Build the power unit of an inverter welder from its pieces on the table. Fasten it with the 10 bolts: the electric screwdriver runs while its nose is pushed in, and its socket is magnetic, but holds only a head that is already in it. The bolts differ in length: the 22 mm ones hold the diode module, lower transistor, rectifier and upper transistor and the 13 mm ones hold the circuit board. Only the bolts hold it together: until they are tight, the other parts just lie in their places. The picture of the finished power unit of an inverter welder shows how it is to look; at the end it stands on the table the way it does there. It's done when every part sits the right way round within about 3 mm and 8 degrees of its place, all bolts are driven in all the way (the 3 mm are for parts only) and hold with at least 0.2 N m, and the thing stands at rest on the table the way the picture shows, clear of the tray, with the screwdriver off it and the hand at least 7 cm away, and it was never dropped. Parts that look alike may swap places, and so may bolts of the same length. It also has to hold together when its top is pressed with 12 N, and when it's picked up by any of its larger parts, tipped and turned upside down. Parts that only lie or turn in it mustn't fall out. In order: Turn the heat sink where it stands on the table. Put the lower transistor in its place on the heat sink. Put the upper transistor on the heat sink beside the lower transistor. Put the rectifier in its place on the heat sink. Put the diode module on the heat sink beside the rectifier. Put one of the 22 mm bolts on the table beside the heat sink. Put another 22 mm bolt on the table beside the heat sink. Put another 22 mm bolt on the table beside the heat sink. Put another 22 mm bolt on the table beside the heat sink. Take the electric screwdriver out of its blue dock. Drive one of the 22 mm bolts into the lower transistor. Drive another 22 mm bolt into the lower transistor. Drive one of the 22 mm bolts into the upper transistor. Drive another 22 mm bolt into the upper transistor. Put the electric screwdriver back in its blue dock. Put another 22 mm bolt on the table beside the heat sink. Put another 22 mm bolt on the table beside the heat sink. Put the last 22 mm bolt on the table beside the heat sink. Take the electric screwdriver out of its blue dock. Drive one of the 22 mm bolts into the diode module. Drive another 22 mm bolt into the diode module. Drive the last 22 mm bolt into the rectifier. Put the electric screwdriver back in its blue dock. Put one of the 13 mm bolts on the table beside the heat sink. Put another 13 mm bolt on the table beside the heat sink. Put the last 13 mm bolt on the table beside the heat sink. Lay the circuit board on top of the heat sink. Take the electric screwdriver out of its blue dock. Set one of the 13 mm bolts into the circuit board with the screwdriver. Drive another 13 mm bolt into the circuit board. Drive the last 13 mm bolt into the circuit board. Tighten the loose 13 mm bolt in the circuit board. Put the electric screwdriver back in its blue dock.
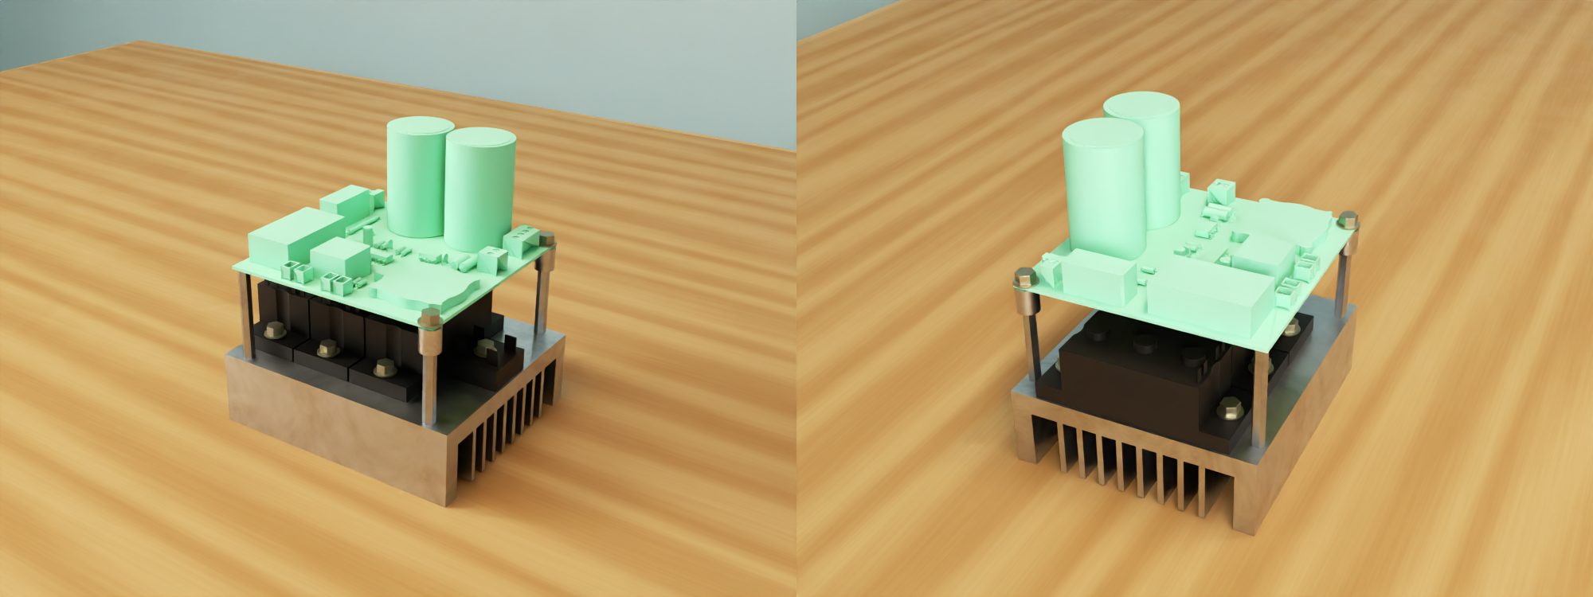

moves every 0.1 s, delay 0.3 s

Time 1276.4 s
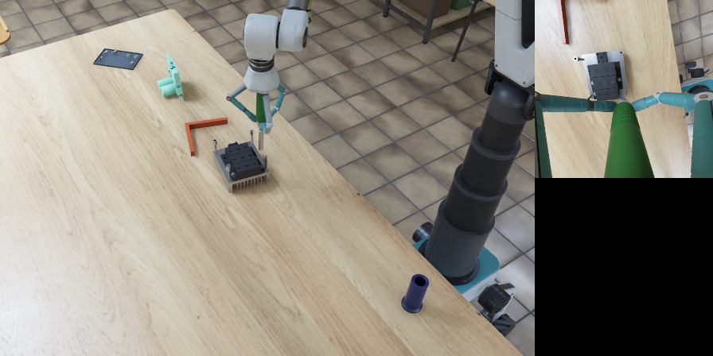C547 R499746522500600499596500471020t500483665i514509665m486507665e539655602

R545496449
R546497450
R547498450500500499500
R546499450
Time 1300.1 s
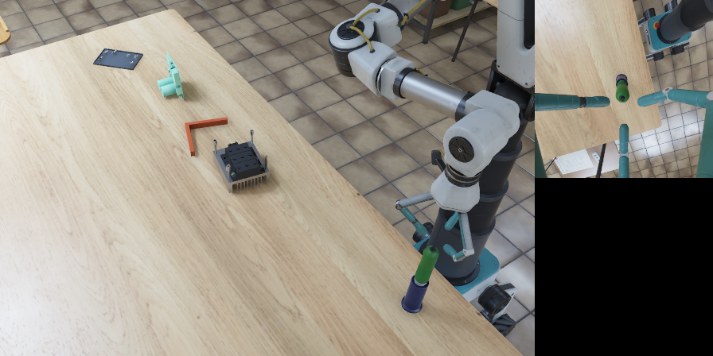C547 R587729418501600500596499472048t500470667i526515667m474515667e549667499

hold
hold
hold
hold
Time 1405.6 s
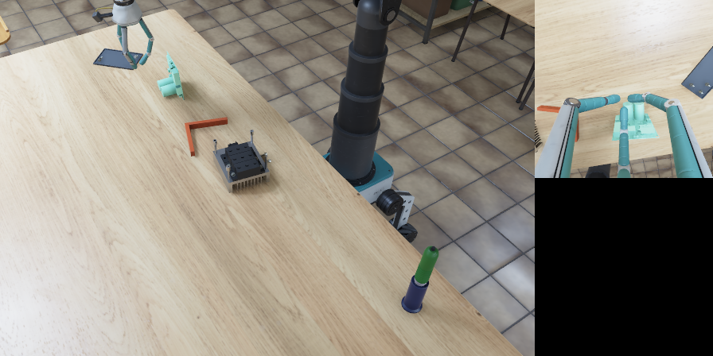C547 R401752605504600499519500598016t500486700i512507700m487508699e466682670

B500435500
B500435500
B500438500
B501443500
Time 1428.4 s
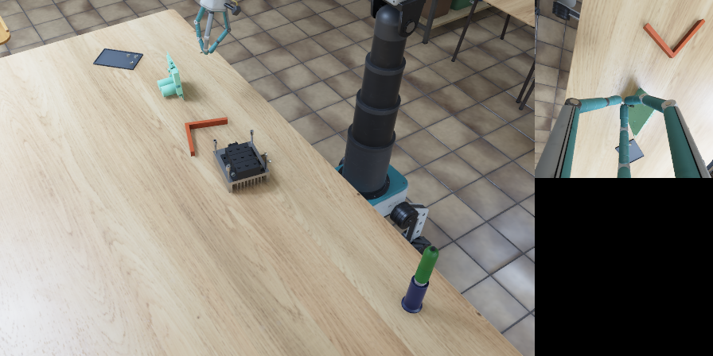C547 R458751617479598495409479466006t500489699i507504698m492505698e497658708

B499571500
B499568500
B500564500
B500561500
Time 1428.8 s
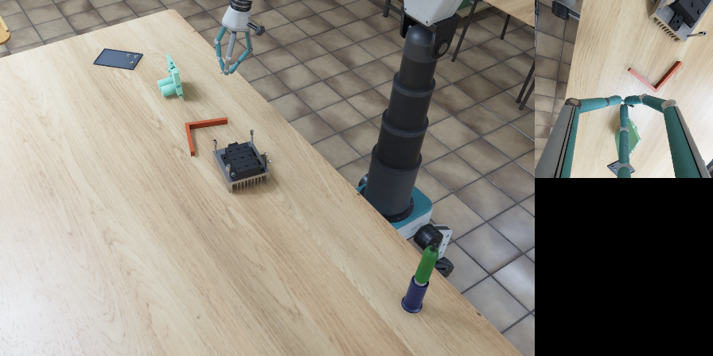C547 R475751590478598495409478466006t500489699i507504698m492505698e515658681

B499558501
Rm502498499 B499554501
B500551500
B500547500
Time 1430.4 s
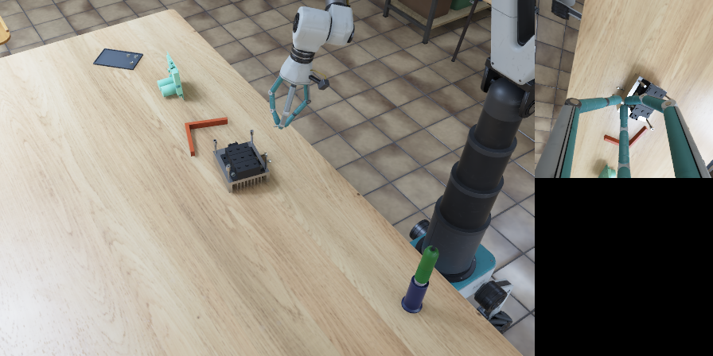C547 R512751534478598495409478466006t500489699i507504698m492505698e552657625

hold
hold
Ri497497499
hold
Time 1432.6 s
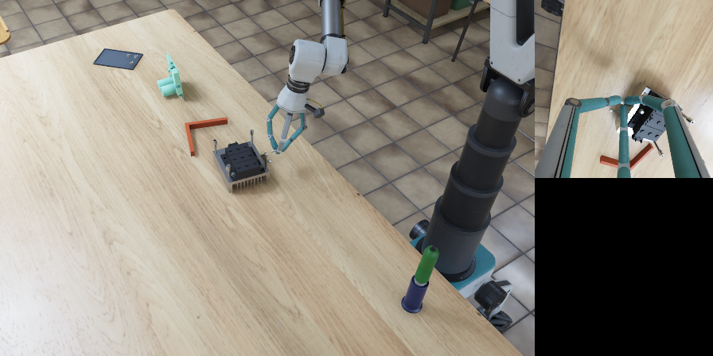C547 R511772530479598495409478466006t500489699i507504699m492505698e552670618

hold
hold
Rm502498499
hold
hold
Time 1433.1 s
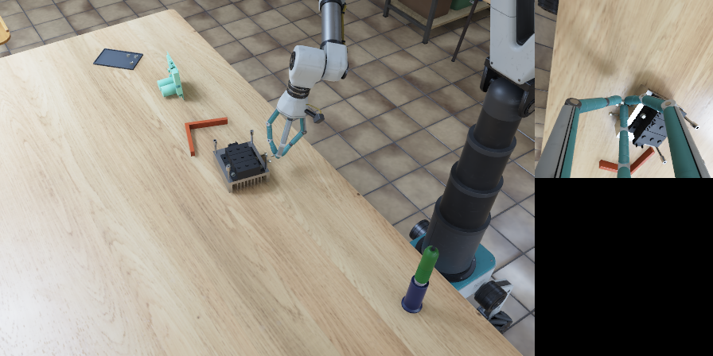C547 R511775530478597495409478466006t500489699i507504699m492505698e552672617

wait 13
Ri497497498
hold
hold
Ri497498499m503499500
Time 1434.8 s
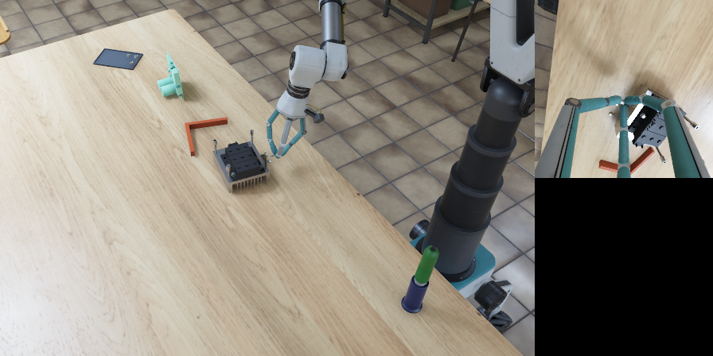C547 R511775530478597495409478466006t500489699i507504698m492505698e552672617

hold
hold
hold
hold
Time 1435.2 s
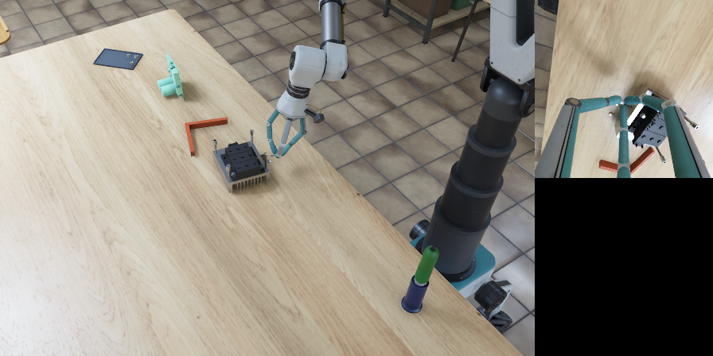C547 R511775530478597495409478466006t500489699i507504698m492505698e552672617

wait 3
Rm503498498
hold
hold
Rm502498499
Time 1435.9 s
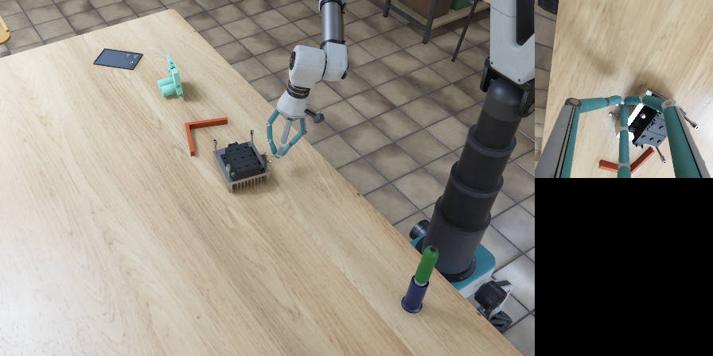C547 R511775530478597495409478466006t500489699i507504698m492505699e552672617

hold
hold
hold
hold
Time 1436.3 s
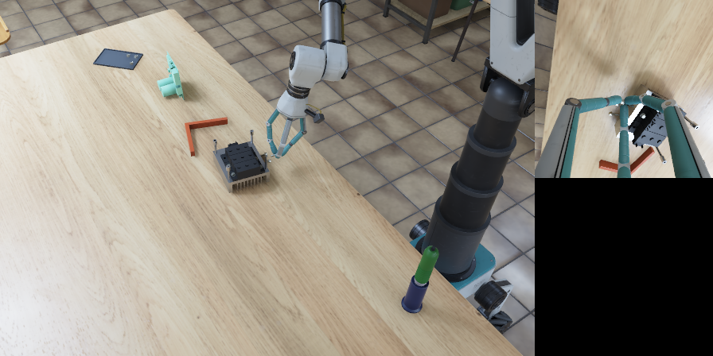C547 R511775530478597495409478466006t500489699i507504698m492505698e552672617

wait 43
R501501500
R499506500i498498499
R497513499
R494521498
R493526497501500500500
R495525497
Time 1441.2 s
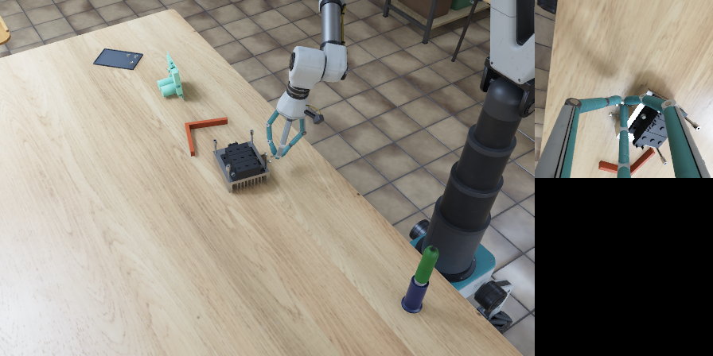C547 R510776530478597495409478466006t500489699i507504698m492505698e552672617

R497520499
R499513500
R500507500
hold
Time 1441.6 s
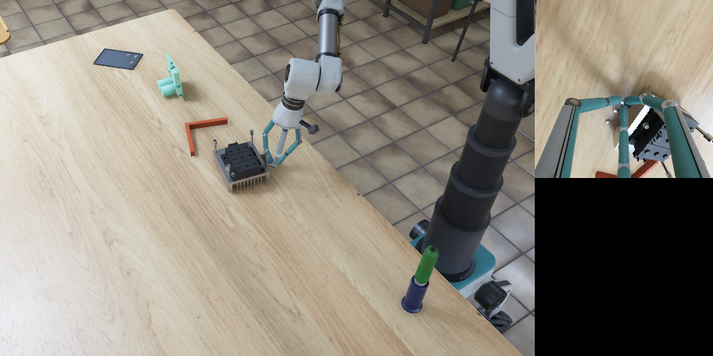C547 R508785529478598496409478465006t500489699i507504698m492505698e552677614

hold
hold
R502499500
Rm503499499
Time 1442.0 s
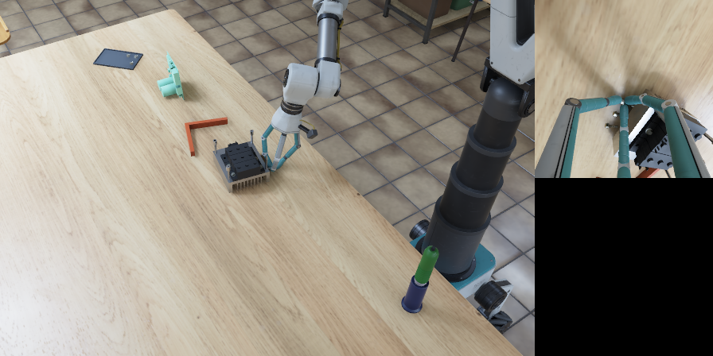C547 R507788529478598496409478465006t500489698i507504698m492505698e552679613

hold
Rt500502499m502499499
Rt500501500i499499500m500499500
Rt500499500i501500500m499500500
Rt500498500i501501500m498500500
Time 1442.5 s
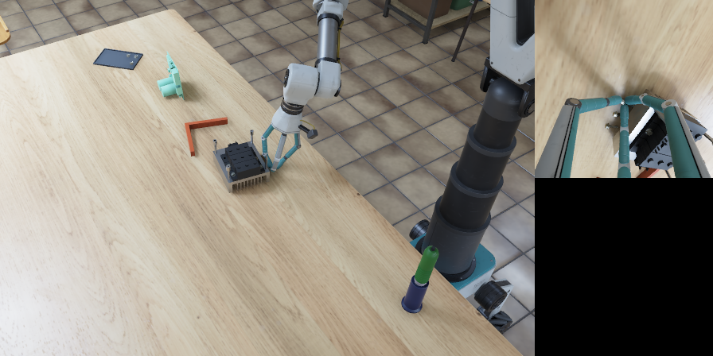C547 R508788529478598496409478465006t500489698i507504698m493505698e552679613

Rt500497500i502501500m498501500
Rt500497500i502501500m497501500
Rt500495501i504502500m497502500
Rt500495501
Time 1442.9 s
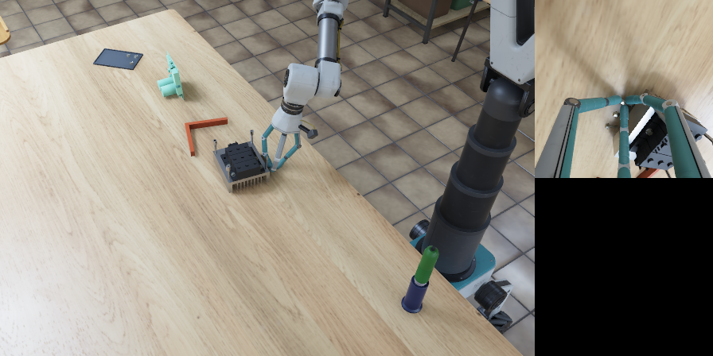C547 R508788529478598496409478465009t500488698i508505698m491506698e552679613

Rt500495501i502501500
Rt500495501
Rt500495501
hold
hold
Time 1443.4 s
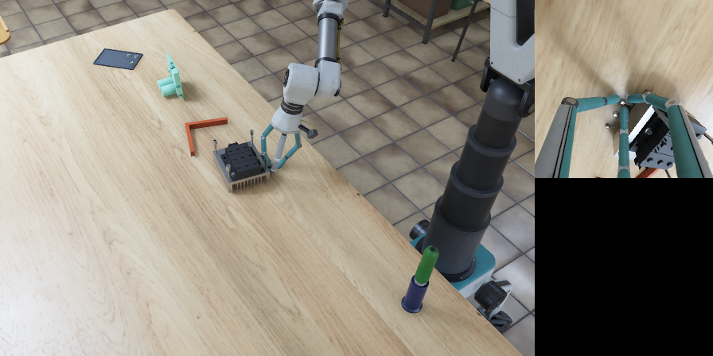C547 R508787529478598496409478465017t500484698i512507699m488508698e552679613

Rt500496501
hold
Rt500496501
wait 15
Rt500496502
hold
hold
hold
hold
Rt500496501
hold
hold
hold
hold
hold
Rt500497500
hold
hold
hold
hold
hold
Rt500497501
hold
hold
Rt500497502
hold
hold
hold
hold
Rt500496501
hold
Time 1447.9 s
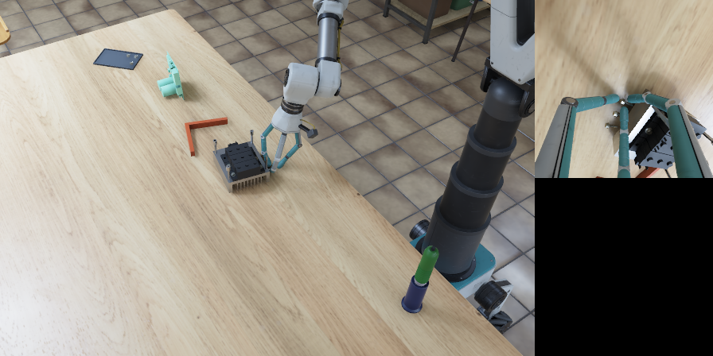C547 R508787529478598496409478465017t500484699i512507699m488508698e552679613

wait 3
R501499500
R502495500
R502488500t500496500
R503479500t500498500
R503468500t500502499i502501500m498501500e496480509
R504458499t500501500i504502501m496502501
R505451497i504502501
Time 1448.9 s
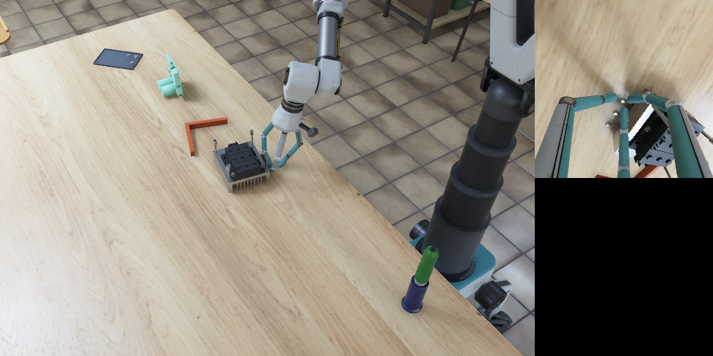C547 R508785529478598496409478465020t500480699i512507699m488508698e552678613

R507448494t500496501i506503501m494503501
R510449487500500499500i505503500
R514454479t500497500
R518462468501500498500t500493500i506504500m494504500
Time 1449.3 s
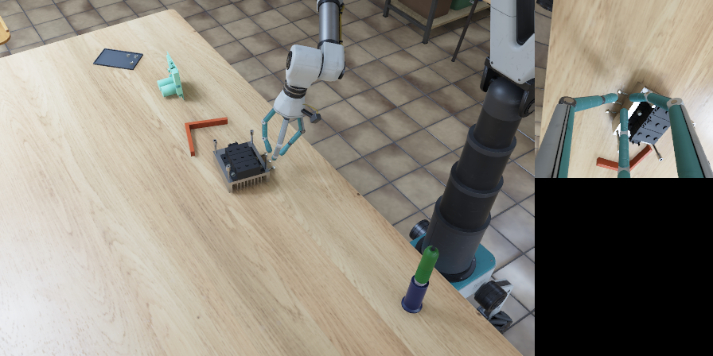C547 R509772529478597496409478465025t500481699i516509699m484509699e551672616

R521469459501500498500t500497500i503502500m497502500
R524475451502500497500t500493500i506503500m494503500
R527478448502500497500t500497500i503501500m497501500
R530480446t500492500i507504500m493504500e483522453
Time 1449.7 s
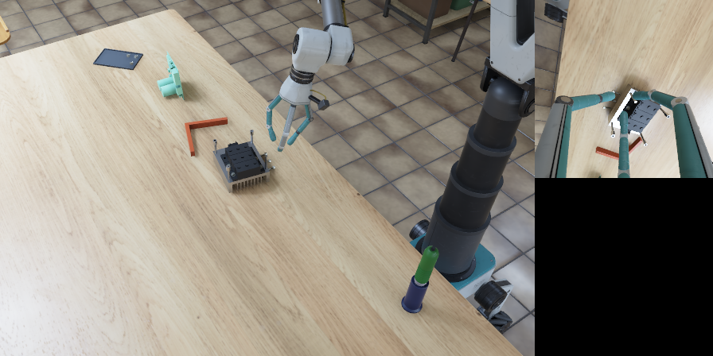C547 R513757521479598496409479465040t500473700i523513700m477513700e549669615

R533480447501500497500t500498500i502502500m498502500
R535479448501500497500t500493500i506504500m494504500
R537479449501500497500t500497500i503501500m497501500
R538479451501500498500t500492500i507504500m493504500
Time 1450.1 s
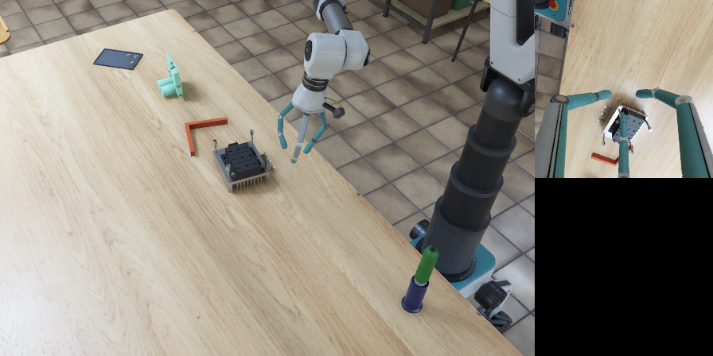C547 R522750504482598497408482465054t500467700i529516700m471516700e543677601

R540480453501500498500t500498500i502501500m498501500
R542480455501500497500t500493500i506504500m494504500e488500446
R543481455501500497500t500497500i503502500m497502500e482483447
R542480455501500497500t500492500i507504500m493504500e478468446
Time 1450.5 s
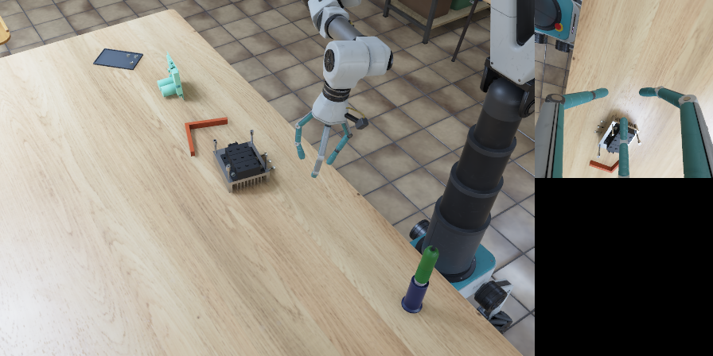C547 R534744487485599498407486465067t500460700i534520700m466520700e539684583

R541480456501500497500t500498500i503501500m497501500e480465445
R540480455501500497500t500493500i506503500m494503500e486469444
R539480455501500497500t500497500i503502500m497502500e491471442
R539480453501500497500t500492500i507504500m493504500e497472441
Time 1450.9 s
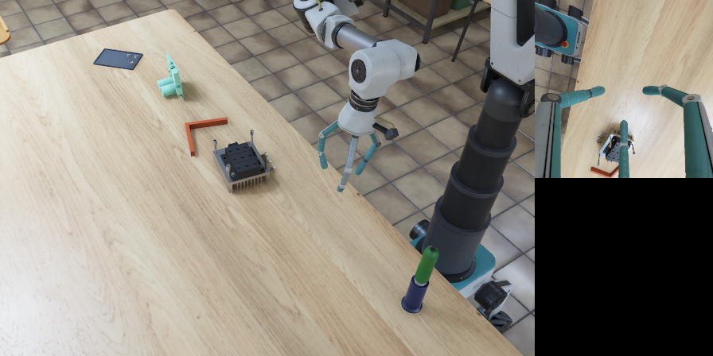C547 R548738472488599500407489465080t500453700i540523700m460523700e534681564

R538481451501500497500t500497500i503502500m497502500e500470441
R538482450501500497500t500493500i506504500m494504500
R538484450501500497500t500490500i509505500m491505500e512483443
R538486449501500497500t500485500i513508500m487508500
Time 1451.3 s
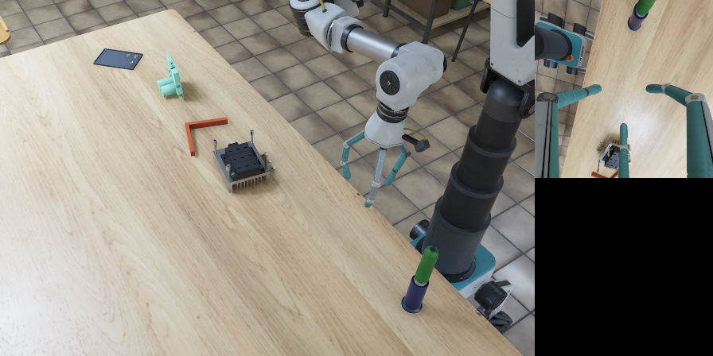C547 R560731457491600501407492465094t500446700i546526700m454526700e530671543

R538489449501500497500t500484500i514508500m485508500
R538492450501500497500t500484500i515509500m485508500
R536493452500500497500t500484500i515508500m486508500
R531495458t500485499i514508499m487508499
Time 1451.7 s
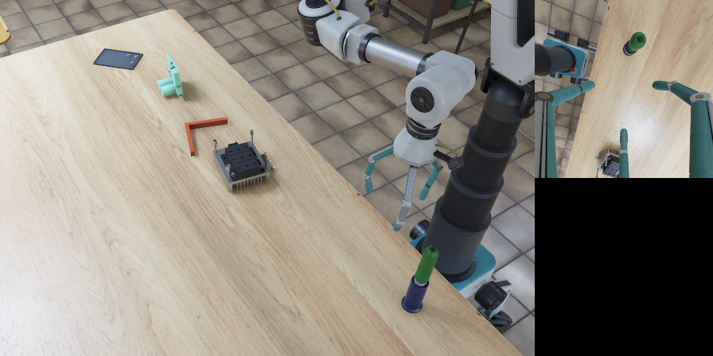C547 R573727440495600503406496465122t500432700i558534700m442534700e533664523

R525496466500500498500
R518497477t500496500i504502500
R511498486
R506499493
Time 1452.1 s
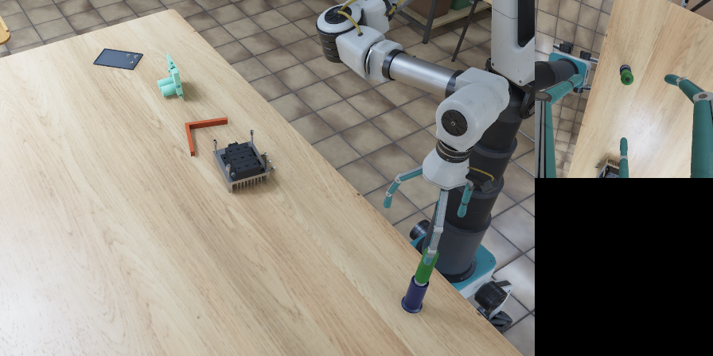C547 R584725424498600504406499465165t500411699i577544699m423544700e542663506

hold
hold
hold
hold
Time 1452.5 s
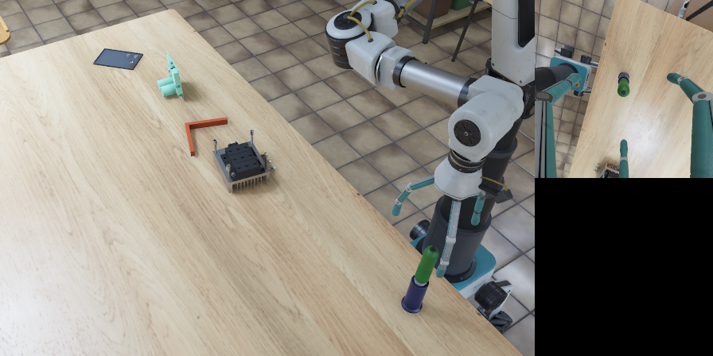C547 R587724419499600504406500465170t500409700i579546700m421545699e546663500

hold
hold
Rt500498500i501501500m498501500
Rt500497500i503502500m497502500
Rt500496500i503502500m496502500
Rt500497500i502502500
Ri501501500
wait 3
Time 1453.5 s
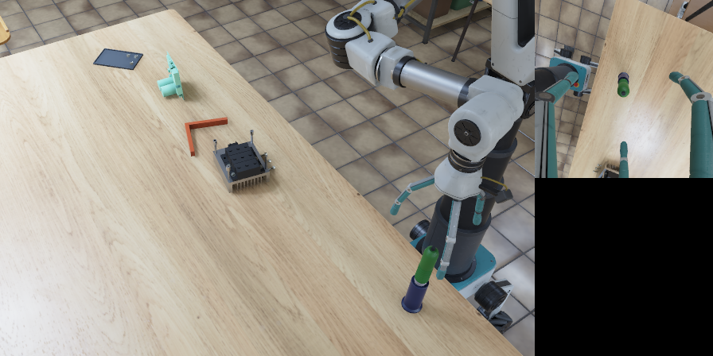C547 R587724419499600504406500465175t500403699i584549699m417548699e546663500

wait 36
R502500500
R502502500
R502505500500500499500
R502508500t500502500i498499500m502499500
R502510499499500499500t500505501i494496502m507496502
R502511499499500499500t500514503i483490505m518490505
R502511499t500525505i468481506m533481506
R502512500499500499500t500533505i458476504m542476504
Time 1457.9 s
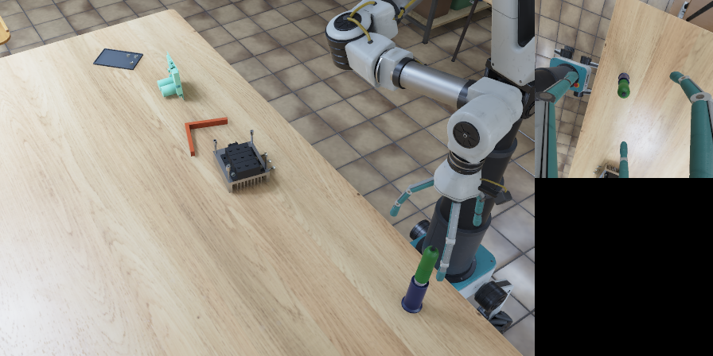C547 R587726419499600504406501465175t500404700i583548700m417548699e546664500

R502513499t500530501i463479499m537479499
R502516499499500499500t500526497i471483494m529483494e500506503
R502520499t500493494i519511494m480512494
R502526500500500499500t500491496i522513497m476514497
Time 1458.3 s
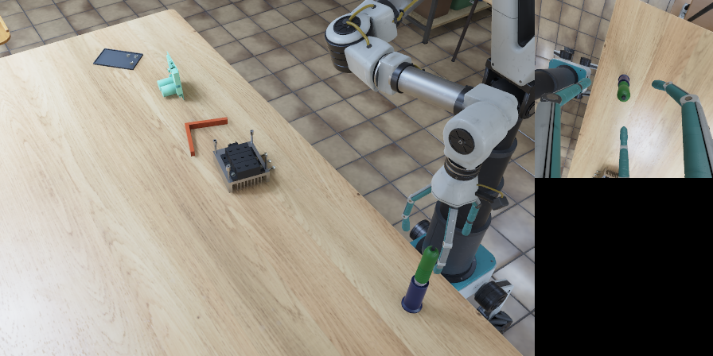C547 R588730419501600503406502465106t500433705i549528706m453527706e546666501

R502531500t500487498i524514498m475514498
R501534501t500500499i501501499m499501499
R501536501t500504500
R501536500i495497500m505497500
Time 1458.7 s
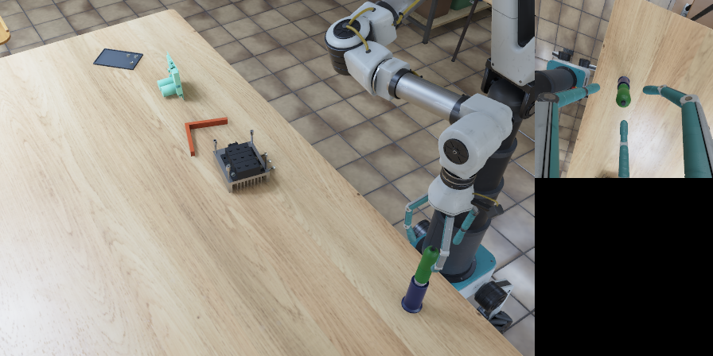C547 R588736419502600503406503465096t500442700i546526701m454527701e547669502

R501537500t500509500i496497500m504497500
R501536500t500511500i495497500m505497500
R501537501t500512498i491495500m509495500e507514503
R502537501t500512485i490494491m510494491
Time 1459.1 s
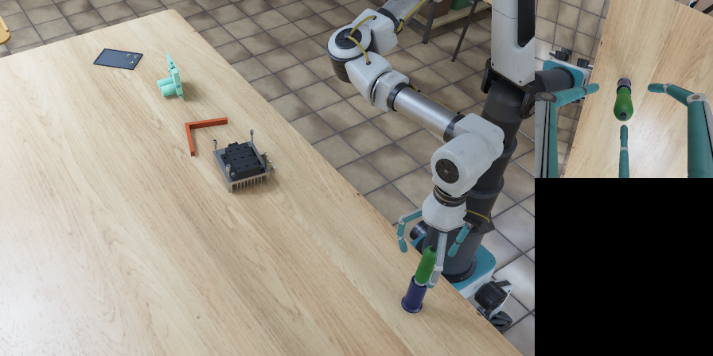C547 R588748419502600503406503465097t500444700i547527700m453528700e549675503

R502534500t500512474i490494482m510494483
R502529500t500505485i490494471m510494472
R501522500t500504487i497498487m503498487
R501516500t500504490i497499488m503499487
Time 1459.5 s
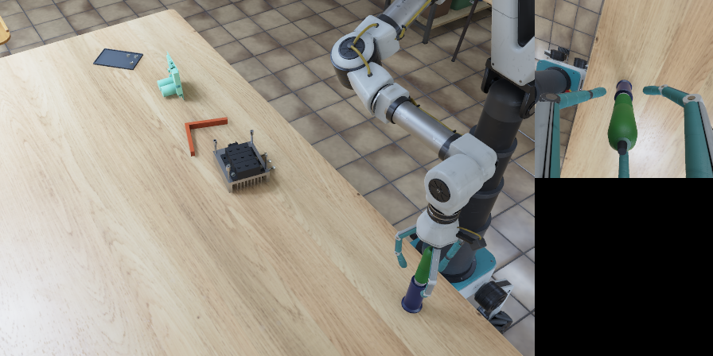C547 R588761419502600503406503465070t500460694i536521697m463521697e551680504

R501510500t500505498i496498499m504498499
R501506500t500511497i486492492m514492493
Rt500517491i480488488m520488489
Rt500496496i504502497m496502497
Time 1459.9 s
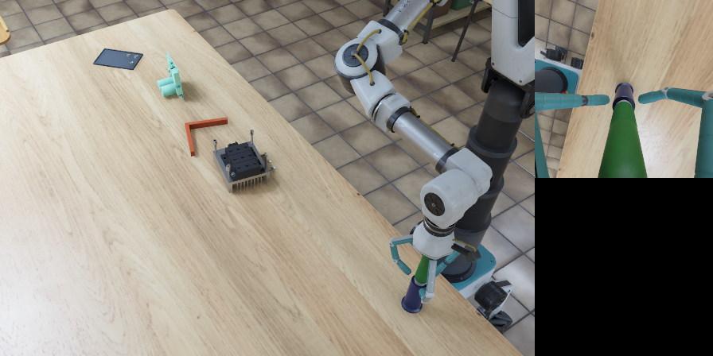C547 R588770419502600503406503465050t500469670i527516673m473516673e554684505

Ri511506501m490506500
Rt500489502i513507502m488507501
Rt500497501i504502501m496502501
Rt500500501
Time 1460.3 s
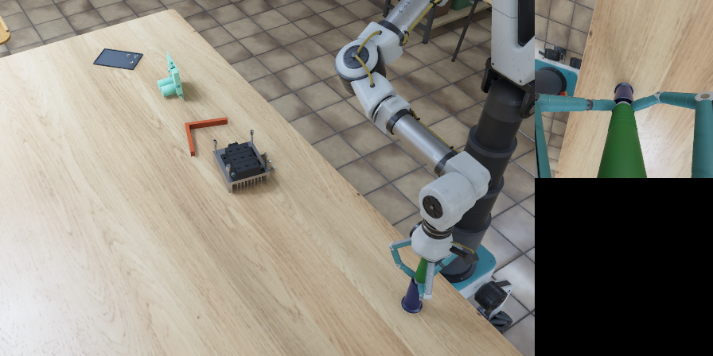C547 R588771419502600503406503465026t500479666i516509665m484510666e554684505

Rt500501500i498499500m501499500
hold
Rm501500500
hold
hold
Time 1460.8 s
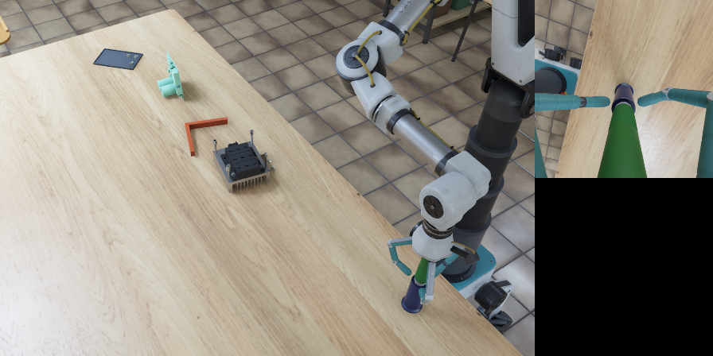C547 R588771419502600502406503465047t500470668i526515667m474515667e554684505

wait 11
Rt500503500i498499500m502498500
Rt500502499i498499499m502498499
R501501500t500505498i494497498m505497498
Rt500506497i493496497m507496497
Rt500504499i496498499m504498499
Rt500504499i496498499m505498499
Rt500502501i498499501m502499501
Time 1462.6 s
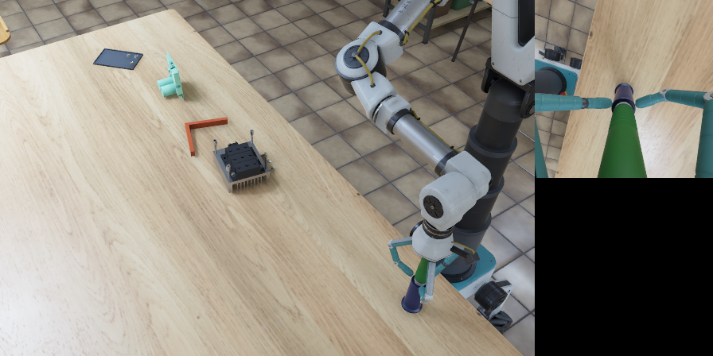C547 R588771419502600502406503465037t500475666i521512666m478512666e554684505

Rt500504500i496498500m504498500
Rt500503499i497498499m504498499
Rt500505498i495497498m505497498
Ri495497499m505497498
hold
Rt500504499
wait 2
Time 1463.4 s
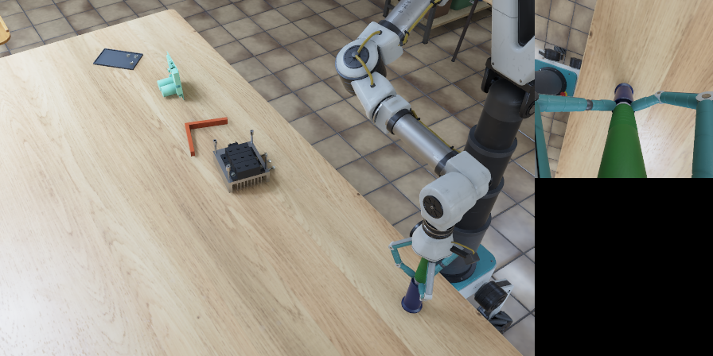C547 R588771419502600502406503465024t500481666i515509666m484510665e554684505

hold
hold
hold
hold
Rt500508496i492495495m509494496
Rt500515492i484491490m517490491
Rt500519488i479488486m522487486
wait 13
Ri479489486
hold
Rm522487487
hold
hold
hold
hold
hold
hold
hold
hold
Ri479490486
hold
hold
hold
Rm522488487
hold
hold
Rt500517489
Ri478490486
hold
hold
hold
hold
hold
hold
hold
hold
hold
hold
R501499500
R501497500
R501493500
R501485500
R502476500e493488498
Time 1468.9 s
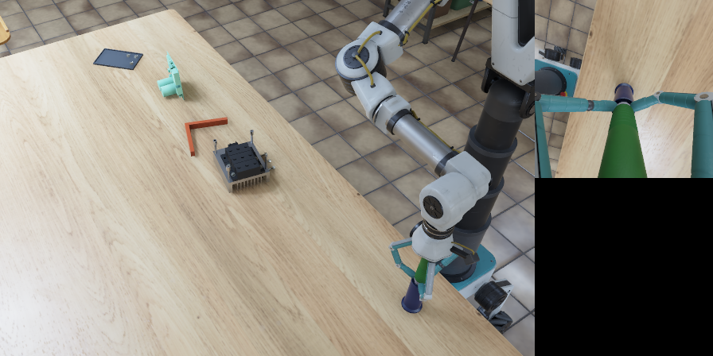C547 R588771419502600503406503465023t500482665i515509665m484510665e554684505

R502467499
R502460498
R501454499
R500451502500499500500
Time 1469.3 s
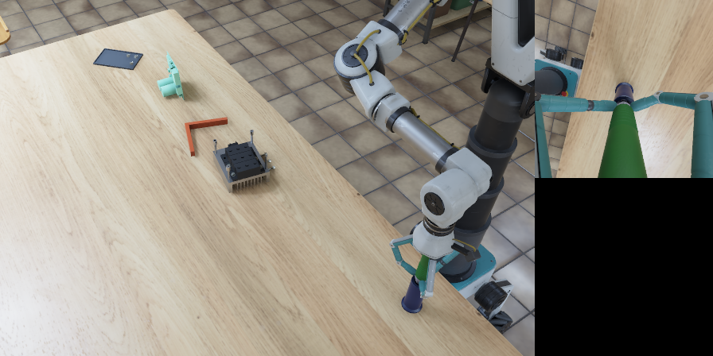C547 R588768419502600503406503465023t500482665i514509665m484510665e553683505

R497452507500496501500
R493457514500492502500
R487466524500485503500e477479516
R482475533500480503500
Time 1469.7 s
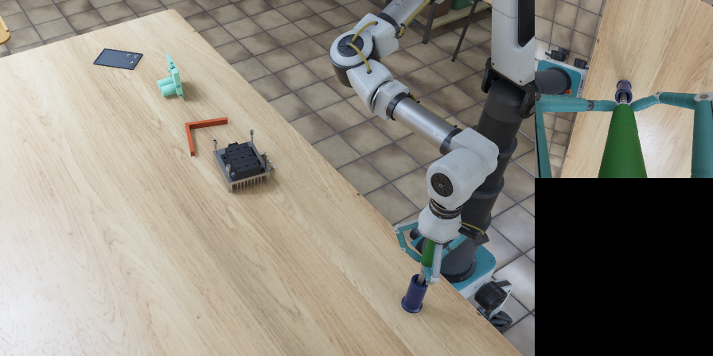C547 R588754419502600502406503465023t500482665i514509665m484509665e550677504

R476485543500474504500
R471493550500469505500
R468498555500466506500
R466500557501465506500e471484555
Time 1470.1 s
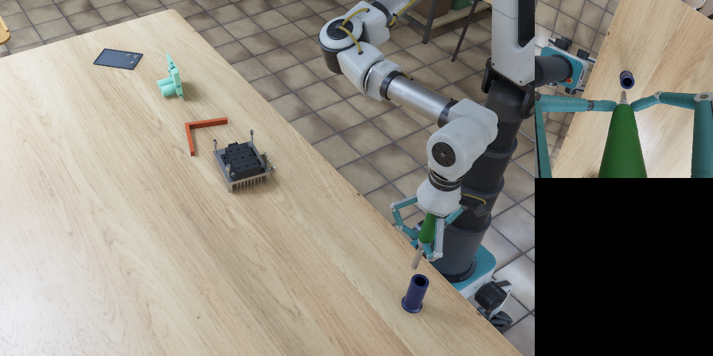C547 R584742426499600501412500452023t500482665i514509665m484509665e543671509

R466500557502465506500
R465500556502465506500
R463499554503464507500
R461499551503464507500e484478560
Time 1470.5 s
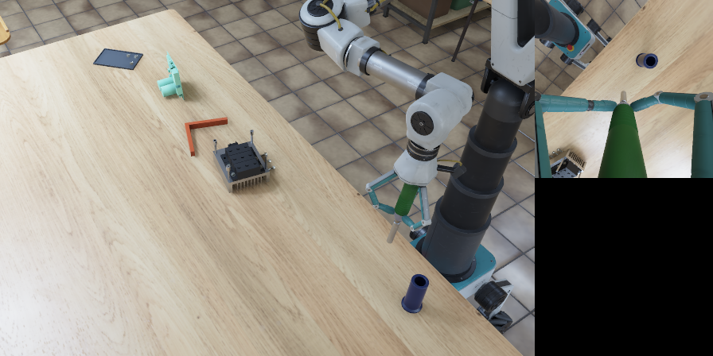C547 R572741444492600499436494423023t500482665i514509665m484509665e533667526

R458499549504464507500
R456500548504464507500
R455500547505465507500
R456500547505466507500e499480561
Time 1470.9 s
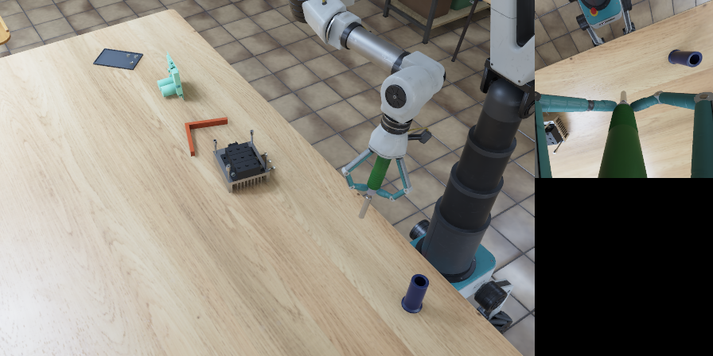C547 R559741462486599497473493404023t500482665i514509665m484509665e526661546

R457500547506466507500
R458500549506467507500m523488487
R460500551506468508500e511482562
R463499553506468508500
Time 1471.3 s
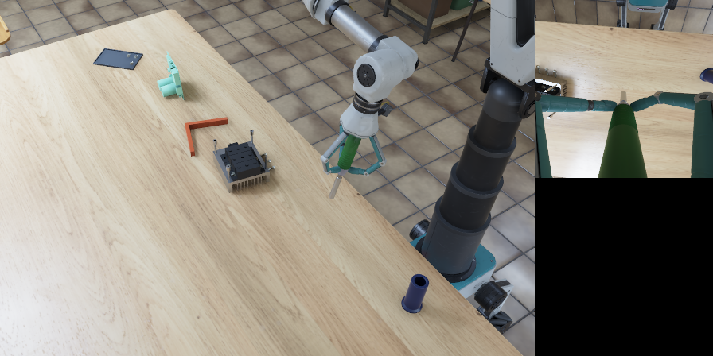C547 R543742478480598494514497401023t500482665i514509665m484509665e524654566

R466499555507468508500
R468499557507468507500
R471499559508469507500t500517490i478491486
R473499560508469508500
